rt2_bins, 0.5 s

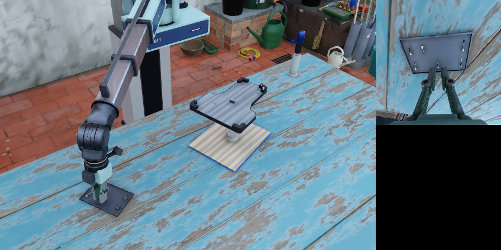R 660 -576 39, 6 -12 -99, 89 46 0, 13. Base. Camera 1348 -706 878, -63 42 -65, 55 83 0

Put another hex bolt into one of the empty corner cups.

0 129 126 115 128 128 129 222 128 128 128
